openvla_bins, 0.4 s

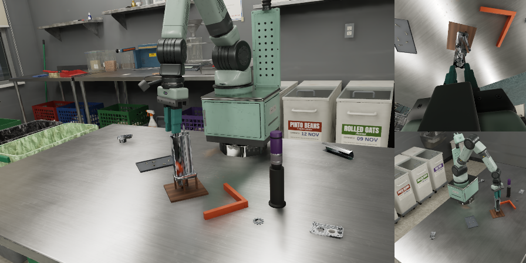R -72 -10 961, -1 97 25, 63 20 -75, 22. Camera 480, -9 -95 -29

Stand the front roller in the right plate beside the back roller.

129 134 129 135 118 110 59
